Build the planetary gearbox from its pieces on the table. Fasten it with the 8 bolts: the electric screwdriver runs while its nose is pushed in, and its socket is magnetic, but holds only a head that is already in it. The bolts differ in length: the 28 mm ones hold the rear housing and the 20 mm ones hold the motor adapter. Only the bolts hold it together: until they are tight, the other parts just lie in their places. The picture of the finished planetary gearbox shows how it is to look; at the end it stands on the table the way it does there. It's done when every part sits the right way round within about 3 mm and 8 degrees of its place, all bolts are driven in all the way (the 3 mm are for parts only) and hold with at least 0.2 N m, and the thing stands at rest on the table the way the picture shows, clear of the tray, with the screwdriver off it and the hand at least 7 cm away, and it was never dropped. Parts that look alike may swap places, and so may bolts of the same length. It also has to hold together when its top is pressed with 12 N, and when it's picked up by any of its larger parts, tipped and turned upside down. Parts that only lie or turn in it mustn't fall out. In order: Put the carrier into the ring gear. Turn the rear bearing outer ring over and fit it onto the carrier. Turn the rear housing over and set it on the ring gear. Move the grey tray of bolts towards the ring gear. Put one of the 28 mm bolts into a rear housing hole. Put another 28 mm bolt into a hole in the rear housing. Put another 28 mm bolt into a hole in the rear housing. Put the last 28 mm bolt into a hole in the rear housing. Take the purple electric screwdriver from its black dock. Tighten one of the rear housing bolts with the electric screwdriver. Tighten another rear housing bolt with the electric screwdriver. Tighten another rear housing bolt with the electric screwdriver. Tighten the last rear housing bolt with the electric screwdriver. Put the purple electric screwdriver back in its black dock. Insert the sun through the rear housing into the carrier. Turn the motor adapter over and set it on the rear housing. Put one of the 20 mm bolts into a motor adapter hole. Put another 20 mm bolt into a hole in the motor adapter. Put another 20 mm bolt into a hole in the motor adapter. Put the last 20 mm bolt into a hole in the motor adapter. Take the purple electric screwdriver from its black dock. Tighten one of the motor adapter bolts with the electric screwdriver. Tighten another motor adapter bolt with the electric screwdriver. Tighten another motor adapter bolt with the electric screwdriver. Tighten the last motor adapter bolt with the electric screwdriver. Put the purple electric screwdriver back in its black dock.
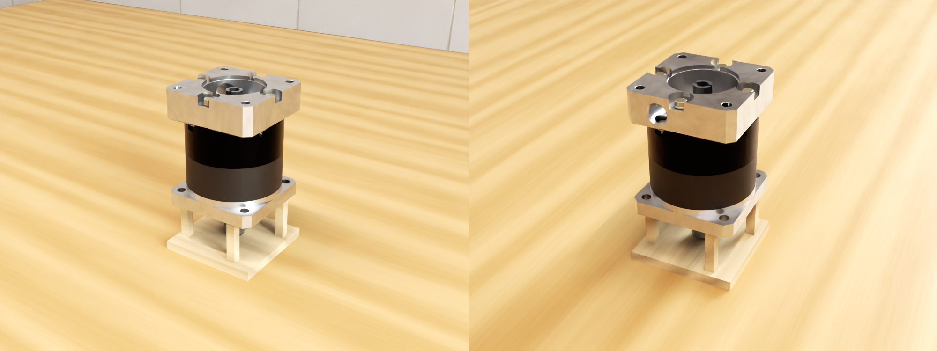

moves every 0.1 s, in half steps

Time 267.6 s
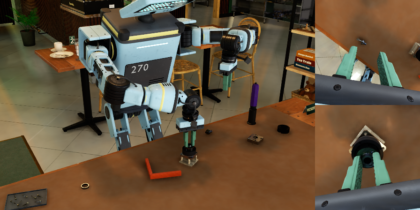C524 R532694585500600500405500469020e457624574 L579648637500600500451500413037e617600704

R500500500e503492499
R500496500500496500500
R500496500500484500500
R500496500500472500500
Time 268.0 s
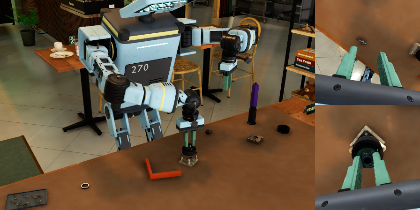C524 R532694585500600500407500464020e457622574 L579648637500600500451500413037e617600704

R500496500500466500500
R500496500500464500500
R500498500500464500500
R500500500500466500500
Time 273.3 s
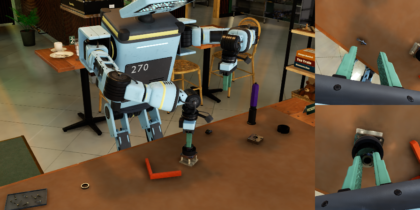C524 R532694585500600500482500402020e458620574 L579648637500600500451500413037e617600704

R500502500500500500500
R500500500500506500500
R501502498500508500500
hold
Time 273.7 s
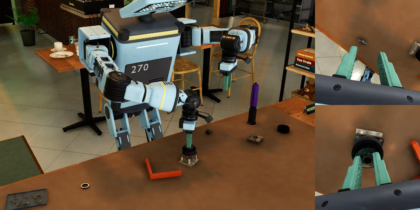C524 R532694585500600500480500402020e458620574 L579648637500600500451500413037e617600704

R500500500500500500500
R500500500500496500500
R500500500500494500500
hold
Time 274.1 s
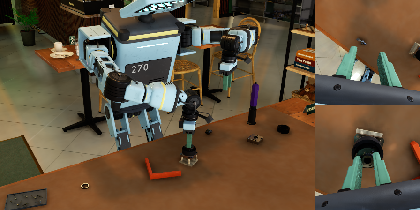C524 R532694585500600500482500402020e458620574 L579648637500600500451500413037e617600704

R498500499500500500500
R498500499500504500500
R498498499500506500500
R500498500500506500500
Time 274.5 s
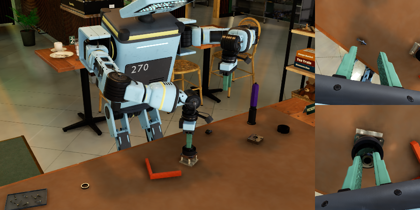C524 R532694585500600500480500402020e458620574 L579648637500600500451500413037e617600704

R500498500500500500500
R499500502500496500500
hold
R499502502
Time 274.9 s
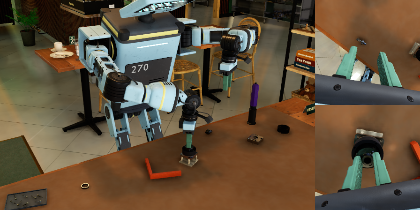C524 R532694585500600500480500402020e458620574 L579648637500600500451500413037e617600704

hold
hold
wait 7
R500502500
hold
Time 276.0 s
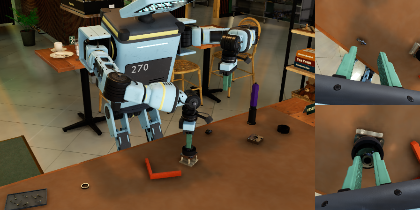C524 R532695585500600500480500402020e458621574 L579648637500600500451500413037e617600704

R500504500500498500500
R500504500
R500506500
R500506500500502500500
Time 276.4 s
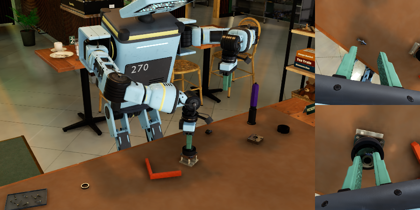C524 R532696585500600500481500402020e458621574 L579648637500600500451500413037e616600704

hold
R501506498
R501502498
R501502498
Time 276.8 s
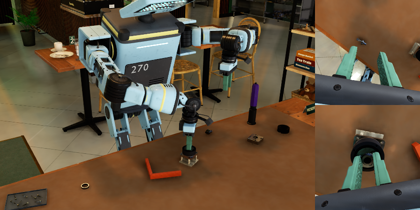C524 R532697585500600500480500402020e458622574 L579648637500600500451500413037e617600704

R500504500500498500500
R500506500
hold
R498504499
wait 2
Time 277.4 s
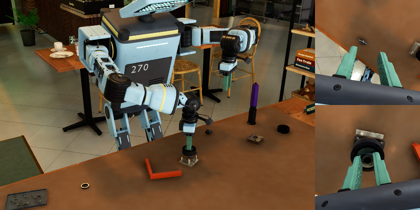C524 R532697585500600500481500402020e458622574 L579648637500600500451500413037e617600704

hold
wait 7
R500506500500502500520
hold
hold
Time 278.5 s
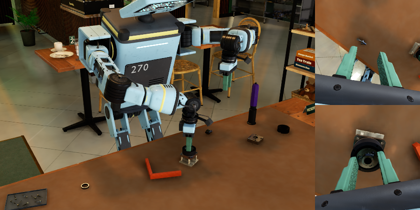C524 R532697585500600500480500402040e458622574 L579648637500600500451500413037e617600704

hold
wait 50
R500498500
R500492500
R500480500
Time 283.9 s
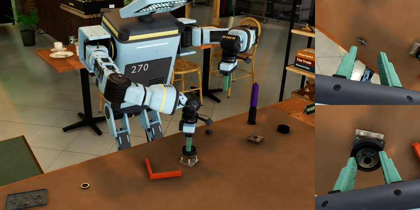C524 R532697585500600500480500402040e458622574 L579648637500600500451500413037e617600704

R496468500
R486462496500502500516e487472487
R471464489499506502500
R454474479500510500500
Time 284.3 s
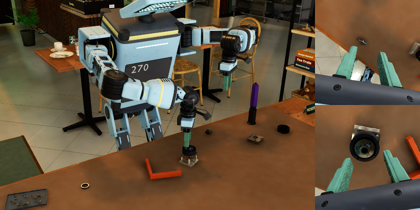C524 R530690585500600500479500402055e455617572 L579648637500600500451500413037e617601704

R436486470500514500500
R419500464500518500500
R411510462502522501500
R407516464502522501500e410496487
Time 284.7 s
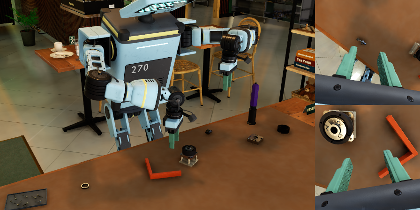C524 R512689577500600500466500406056e438616567 L579648637500600500451500413037e617601704

R406516466500520500500
R404514465500520500500
R403516464502522501500
R404512458500522500500
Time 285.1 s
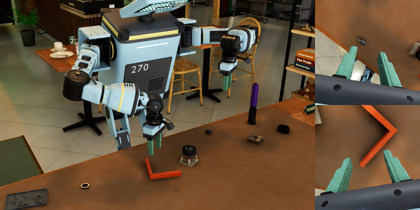C524 R492692569500600500451500413056e417616567 L579648637500600500451500413037e617600704

R403512455499520502500e412490514
R402510457501520503500
R405506460500522500500
R405508463500522500500
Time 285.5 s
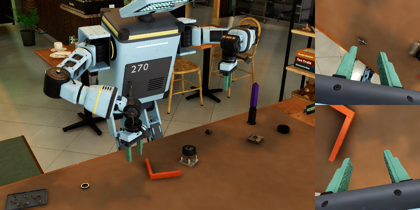C524 R471694560500600500438500421056e398614571 L579648637500600500451500413037e616600704

R406508462500520500500
R406510459500520500500
R406514459500522500500e440488529
R406514459500522500500
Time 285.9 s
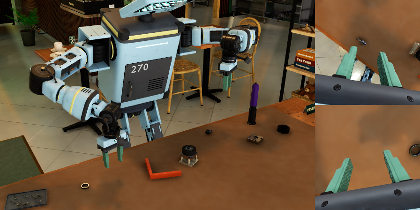C524 R450696552500600500427500432056e383613578 L579648637500600500451500413037e617600704

R408512458500520500500
R412512460500520500500
R418522466499518502500
R431530472499516502500
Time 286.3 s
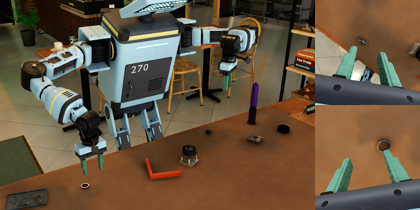C524 R431700543500600500417500444056e374612584 L579648637500600500451500413037e617601704

R451532480500512500500
R472528488500506500500
R487522494
R496516500
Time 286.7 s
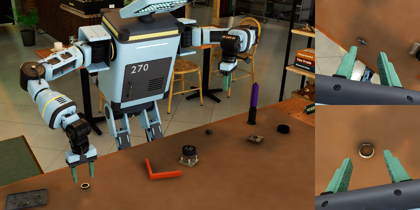C524 R424706540500600500414500449056e373614585 L579648637500600500451500413037e617601704

hold
hold
hold
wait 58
R500502500
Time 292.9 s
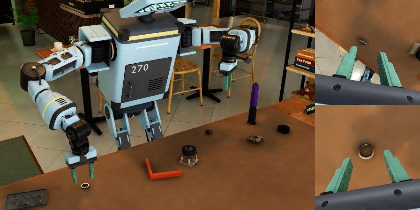C524 R424707540500600500414500448056e373614585 L579648637500600500451500413037e617601704

R500506500
R502510501
R504518500
R503526499499502502500
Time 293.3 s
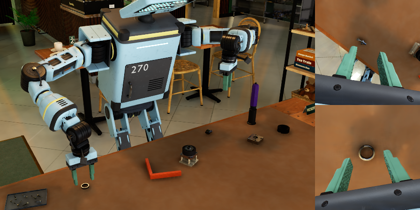C524 R424709541500600500414500448056e374615584 L579648637500600500451500413037e617601704

R501528498
R501524498498500499500
R500518500
R500510500e505498496
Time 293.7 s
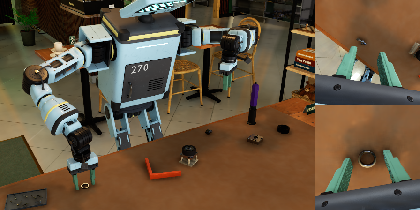C524 R424714540500600499414499449056e376617583 L579648637500600500451500413037e617601704

R500504500
hold
hold
R500500500500500500460
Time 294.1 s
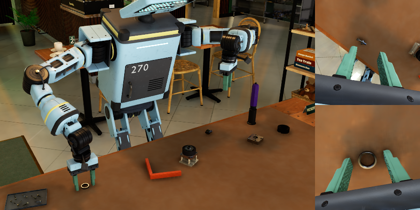C524 R424714540500600499414499449056e376616583 L579648637500600500451500413037e617601704

R500500500500500500460
R500500500500500500460
R500500500499500502463
hold
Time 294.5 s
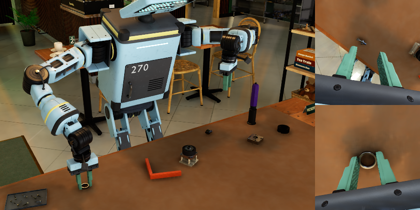C524 R424714540499600499414499449031e376616583 L579648637500600500451500413037e617601704

R500500500500500500500
hold
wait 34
L498500499500500500518
R500494500 L496500495499500502500
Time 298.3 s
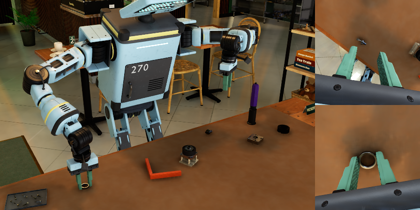C524 R424714540499600499414499449031e376616583 L579648637500600500451500413037e617601704

R500486500 L492500490499502506500
R508472502499498497500 L487504483498506515500
R517462506500498493500 L483506473496508521500e500504493
R537454513502494485500 L480506464495508527500
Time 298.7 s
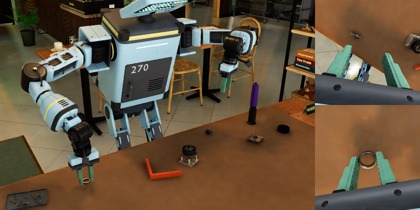C524 R427708541503600499415502448031e374614584 L576649632488599498448492415055e616601703

R555452522504492474500 L476504459496508530500
R576454530502490466500 L473504456495510532500
R591460535502486459500 L473504456492510533500
R599460542501484456500 L476502459492510533500
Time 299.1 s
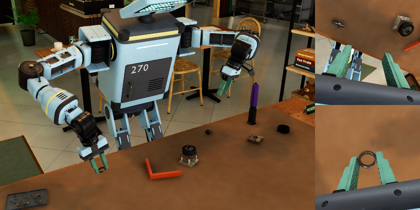C524 R444698548529596502424524440031e371613586 L570650623464593496446476420055e616605698

R601458545500486453500e494494506 L476500459492510533500
R600460543499488452500 L477502458490510531500
R601462538496488453500 L474506458490510531500
R600464540498486454500 L474510458492508533500
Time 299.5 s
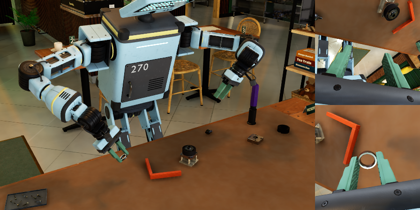C524 R466690557559581504442546433031e371613587 L565650614442582494448458426055e614611693

R602456541496488453500 L474504458489508533500
R600456543494490452500 L474502458487508532500
R598456543493490454500 L471502459487508532500
R595456540493490454500e523538489 L472502457487506532500
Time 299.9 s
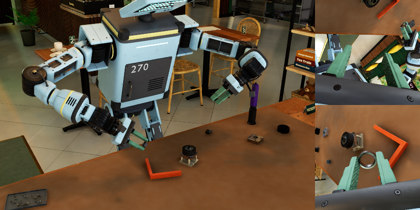C524 R487680566582556507466559427031e374618585 L559651605424564492456440434055e611618687

R595454540491492453500 L477502458487506532500
R597452541491494453500 L478502459488506530500e479532466
R599450542491494453500 L478498459487506532500
R598454543490496452500 L477502460487504532500
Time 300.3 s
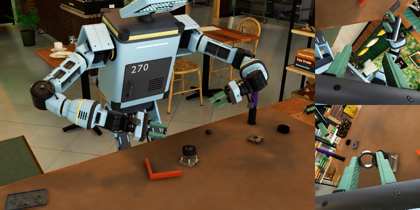C524 R508670575596525510492562422031e381633585 L554651596410544491469425441055e606626679

R597456545490498452500 L476504462488502530500
R593454543491500453500 L475502468490502524500
R588454540490500454500e584622563 L472504473491502518500
R577460535490500459500 L473508483494502510500
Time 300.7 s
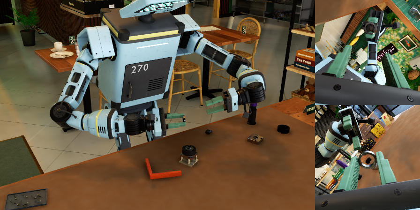C524 R528660583599492510513555418031e396661595 L548652590404527490482417447055e600634673

R566466531491502464500 L476508490
R546474524495502474500 L482506496499500502500
R528482515497500482500 L487504499
R513492506498500492500
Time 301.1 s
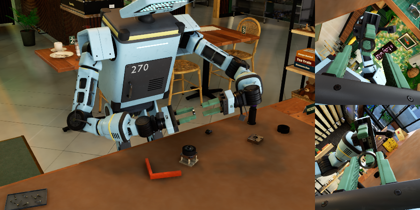C524 R537655588596475510522549415031e411674607 L545653589404526490482416448055e598636671

hold
hold
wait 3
R500498500
hold
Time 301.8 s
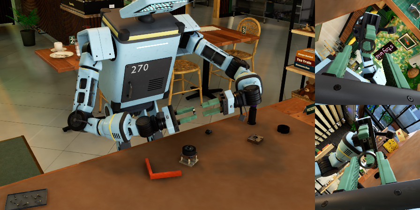C524 R537655588596475510521549415031e412675608 L545653589404526490482416448055e598636671

R500500500
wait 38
L498502499
L494502499
L487502499501500503500
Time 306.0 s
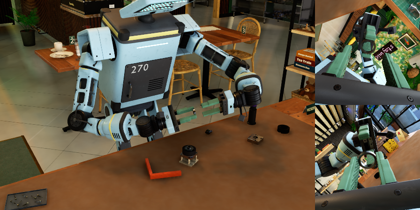C524 R537655588596475510521549415031e412675608 L544653589404526490482416448055e598636671

L479504499
L473508498
L472508497
L473508495499500502500e494502494
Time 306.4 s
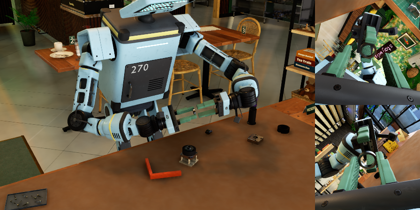C524 R537655588596475510521549415031e412675608 L539655588404525490483416448055e596638670

L479506496
L488502497
L493502500
hold
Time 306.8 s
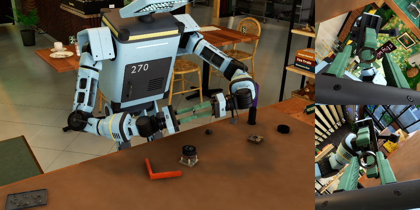C524 R537655588596475510521549415031e412675608 L536655587403524490484416448055e596638670

hold
L501500498500500500460
L501500498500500500460
L500500500500500500460
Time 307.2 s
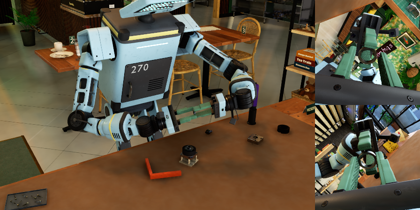C524 R537655588596475510521549415031e412675608 L536656587403524490484416448033e596638669

L500500500500500500460
hold
hold
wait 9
R500500500500500500517
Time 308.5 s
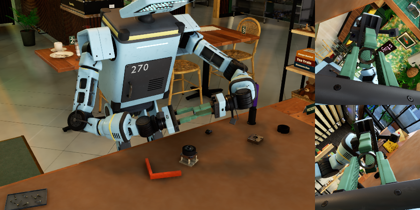C524 R537655588596475510521549415033e411675608 L536656587403524490484416448031e596638669

hold
hold
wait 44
R494502499 L506498501
R483504497 L514496504
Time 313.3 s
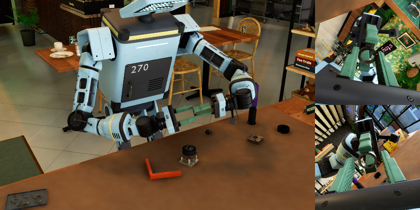C524 R537655588596475510521549415048e411675608 L536656587403524490484416448031e596638670

R469508497e473498507 L521496504500500496500
R457512497 L524498503500500493500
R447514491496500507500 L522508499500500484500
R442516488492500516500 L514522499501500475500
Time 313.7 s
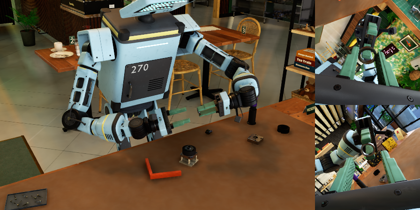C524 R528658587597477510520548415048e403673609 L541656588405530490479417448031e598635670

R439518481491500527500 L501532498501502463500
R440522475487500537500e418402427 L489544498502502454500
R442522472485498544500 L483548497502502450500
R442524469483498551500 L484552495504500448500
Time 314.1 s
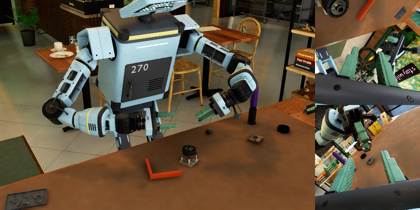C524 R517661583599499511510545411048e386654595 L540663588417554492457426448031e599629668

R441522471482498548500e455360432 L486550496502502450500e493460473
R441518473484498546500e468382457 L489544498503502453500
R442518476485496547500 L489544498503502453500
R440516472484496549500 L487544494504502451500
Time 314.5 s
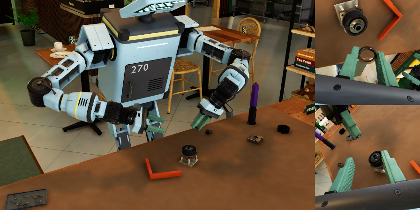C524 R503666576591539510496533406048e378627584 L537675587445583495431451447031e596621661

R436518470485494552500 L485544493504504448500
R432518470484492553500 L486542496504504448500
R431516467484492553500 L486542496504502451500e450470448
R434516467487490553500 L486542496504502455500
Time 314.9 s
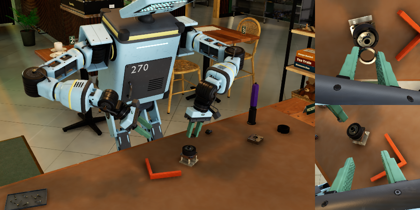C524 R488670570570571507491519402048e376618583 L534684586480598498417482448031e587615650

R434516467488490554500 L489540498503502464500
R431516467489488552500 L494536499501502475500
R430514469489488552500 L497528498500502484500
R432510470489488552500e526484481 L498520499
